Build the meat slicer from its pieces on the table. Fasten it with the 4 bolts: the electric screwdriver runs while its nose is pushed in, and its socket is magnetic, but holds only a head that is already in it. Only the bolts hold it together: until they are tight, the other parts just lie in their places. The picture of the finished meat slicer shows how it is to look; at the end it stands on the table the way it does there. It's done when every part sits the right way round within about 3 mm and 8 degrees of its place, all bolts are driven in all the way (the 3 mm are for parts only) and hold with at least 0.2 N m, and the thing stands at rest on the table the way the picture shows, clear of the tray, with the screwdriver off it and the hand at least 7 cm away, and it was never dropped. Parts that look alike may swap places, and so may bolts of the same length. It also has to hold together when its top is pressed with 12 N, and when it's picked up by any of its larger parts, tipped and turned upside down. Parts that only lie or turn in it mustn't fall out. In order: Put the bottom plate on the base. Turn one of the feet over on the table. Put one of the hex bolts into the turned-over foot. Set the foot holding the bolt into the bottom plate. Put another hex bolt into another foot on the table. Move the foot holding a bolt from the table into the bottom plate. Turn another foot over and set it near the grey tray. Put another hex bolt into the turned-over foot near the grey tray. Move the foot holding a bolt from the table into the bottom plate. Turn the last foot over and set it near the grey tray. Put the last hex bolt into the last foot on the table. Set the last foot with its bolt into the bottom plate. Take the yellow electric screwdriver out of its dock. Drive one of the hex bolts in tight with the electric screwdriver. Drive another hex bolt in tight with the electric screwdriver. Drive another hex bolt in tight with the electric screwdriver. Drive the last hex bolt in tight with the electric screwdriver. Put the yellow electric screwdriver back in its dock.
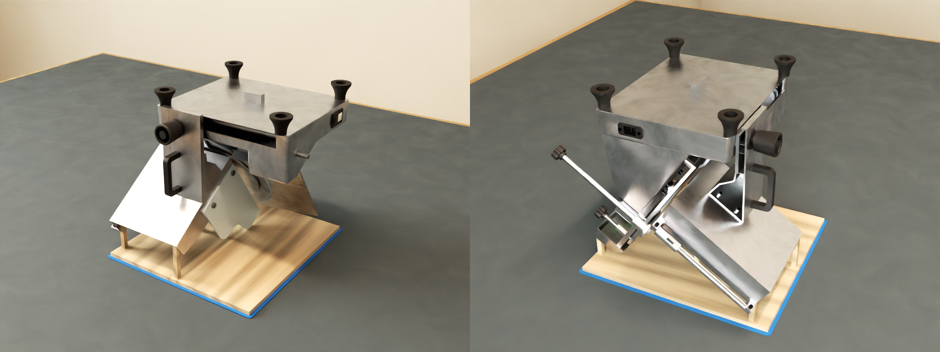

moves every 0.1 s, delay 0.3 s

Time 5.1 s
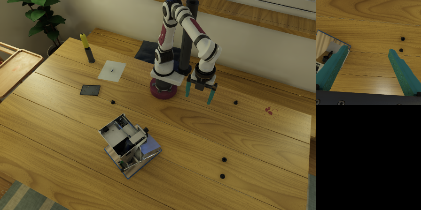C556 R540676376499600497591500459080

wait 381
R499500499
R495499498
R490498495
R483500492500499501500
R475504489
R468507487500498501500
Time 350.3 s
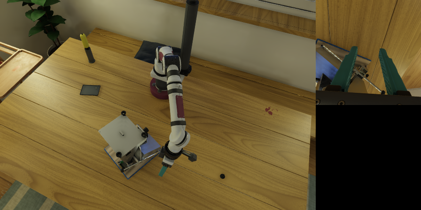C556 R501727318472595487473479406042

R529512497501485509500
R530511497501485509500
R531510497501485510500
R531510498500485510500
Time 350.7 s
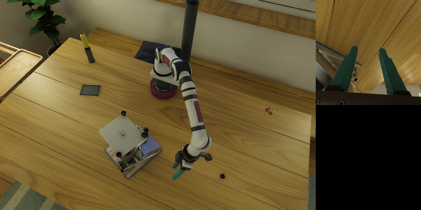C556 R515733316461590482499480402042

R532510498499484510500
R533510499500484510500
R534510501500485510500
R534509501499485509500
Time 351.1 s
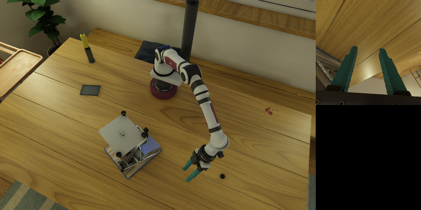C556 R529737315453584473524482405042

R535509502498484509500
R537510503498484510500
R538510504498484510500
R538509505498485509500
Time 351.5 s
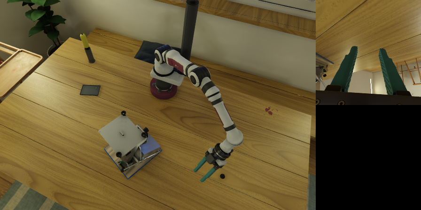C556 R543741316449577462546487412042

R537509506498485509500
R534510506498486508500
R529510506498488506500
R524509505498490505500
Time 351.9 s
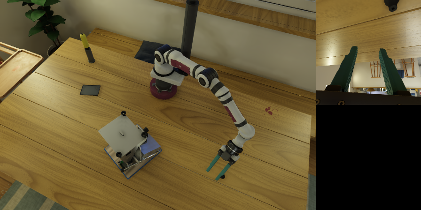C556 R561745318448568447566493426042

R519508504498492504500
R513508503499495502500
R506507502500498501500
R502503501
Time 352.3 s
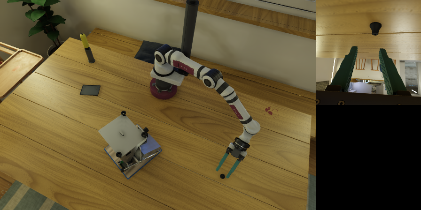C556 R575750322452560435580499441042

R501501500500499500500
R500500500
hold
hold
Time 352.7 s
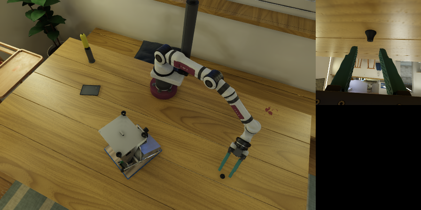C556 R578752323453558434582501443042

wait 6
R500501500
R500503499
R499505498
R499508497
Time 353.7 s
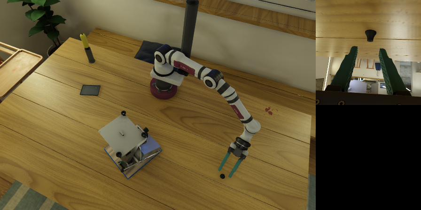C556 R578752323454558433583501444042

R499509497
R499508497
R500507498
R500505498
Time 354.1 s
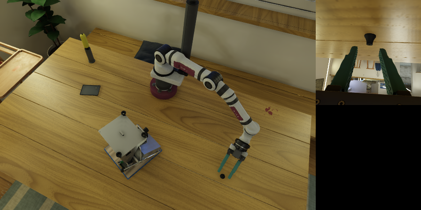C556 R578755322454558433582501443042

R500504499
hold
hold
R500499499500500500460
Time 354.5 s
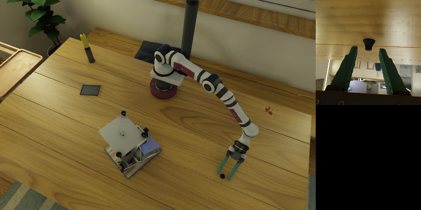C556 R577758321454558433582501443042

R500500499500500500460
R500500500500500500460
R500500500500500500461
hold
hold
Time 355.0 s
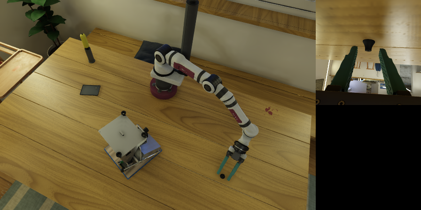C556 R577758320454558433583501444039

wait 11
R500496500
R500491500
R495486502502502500500
R488484504505505499500
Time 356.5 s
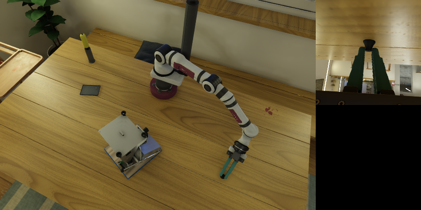C556 R577758320454558433583501444013

R482486506508508498500
R477491509511509498500
R476494512513510497500
R477496515515510496500
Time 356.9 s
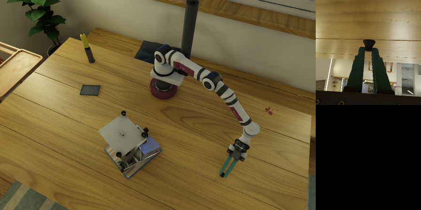C556 R576754321453560435581501442013

R480498516515510494500
R483498517515509493500
R487499518516508492500
R490501519516507491500
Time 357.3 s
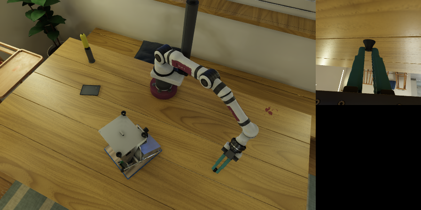C556 R565750326448574456572510432013

R494501518515506490500
R496502517515506489500
R499503517514505488500
R502503516513505486500
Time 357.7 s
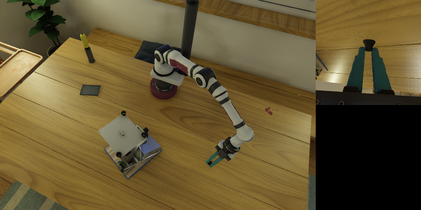C556 R559750333455587480566518427013

R505504514512504486500
R507504512512504485500
R508504510511504484500
R509505509510504484500
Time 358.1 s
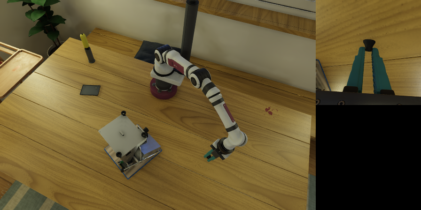C556 R558751339468595499564521426013

R510505507509504483500
R511504503507504483500
R511504501506504483500
R511504500505505483500
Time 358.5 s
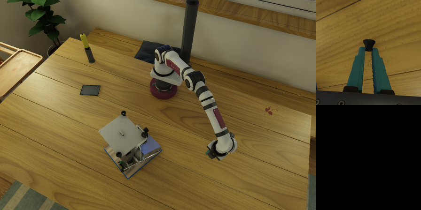C556 R561753344491598517564519426013

R510504497504505483500
R509504495503505485500
R507508495502504488500
R505512496501503491500
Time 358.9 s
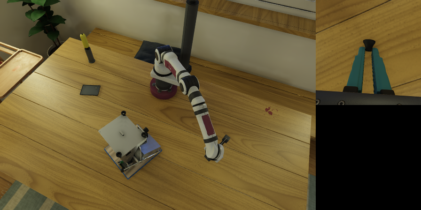C556 R566755345520594528563510423013

R503513498500502494500
R501510499
R500507500
R500504500
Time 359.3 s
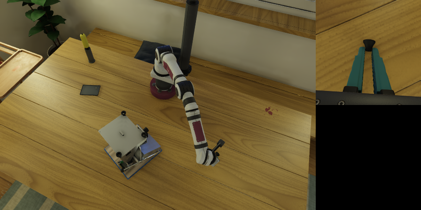C556 R569758343538587530559502420013

R500502500
hold
hold
hold
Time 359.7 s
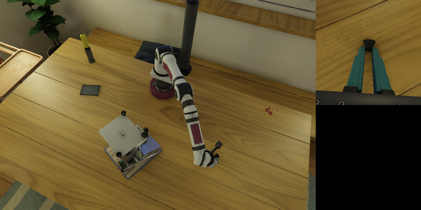C556 R569761343541586530559500419013

hold
hold
R500500500500500500525
hold
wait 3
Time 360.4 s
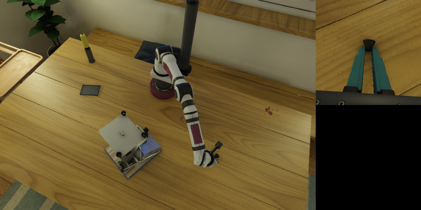C556 R569762343541586530559500419020

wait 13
R500500500499500502500
R500499500497500504500
R500498500495500507500
R500498500493500510500
